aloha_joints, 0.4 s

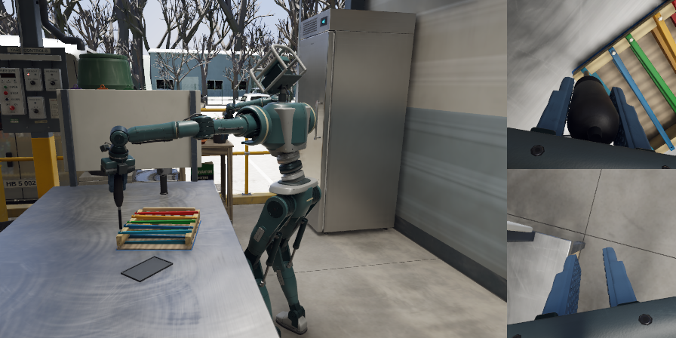R joints 109 33 -117 73 -88 66 53, 638 -247 1042, 36 -10 -93, -22 -97 1, 24. L joints 56 98 -68 43 -66 79 -66, 242 786 999, 24 -4 -97, -17 -99 0, 36. Torso joints 427. Base. Camera -985 1532 1387, 60 -77 -22, -79 -61 1
[0.978, 1.704, -1.186, 0.745, -1.145, 1.386, -1.157, 0.32, 1.904, 0.570, -2.043, 1.280, -1.535, 1.153, 0.931, 0.22, 0.427, 0.000, 0.000, 0.000]

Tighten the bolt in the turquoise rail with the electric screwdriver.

[0.975, 1.708, -1.196, 0.753, -1.135, 1.376, -1.156, 0.01, 1.904, 0.571, -2.043, 1.280, -1.535, 1.152, 0.931, 0.22, 0.428, 0.000, 0.000, 0.000]
